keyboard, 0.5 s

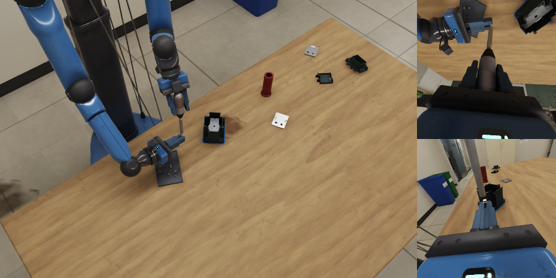R -114 1265 909, 77 12 63, 63 0 -77, 3. L -105 1089 910, 19 88 -43, 91 0 41, 39. Base. Camera 1359, -1 81 58, 100 1 0

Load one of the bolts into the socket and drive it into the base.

R> x3 L> d1 f10 x38
